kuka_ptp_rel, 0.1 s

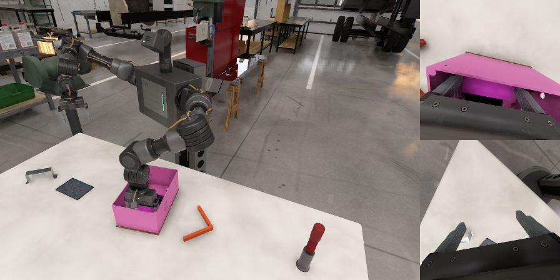R joints 125 45 -118 124 -74 18 95, 441 -311 222, 0 0 -100, -94 34 0, 110. L joints 106 49 -127 109 -64 2 0, 475 377 71, 0 1 -100, 54 -84 -1, 106. Torso joints 678. Base. Camera 781 1006 838, -63 -58 -53, -69 72 4

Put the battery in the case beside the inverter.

L: PTP_REL {A1 -0.24, A2 0.01, A3 -0.03, A4 -0.12, A5 0.16, A6 -0.16, A7 -0.11}
L: GRIP(94.0)
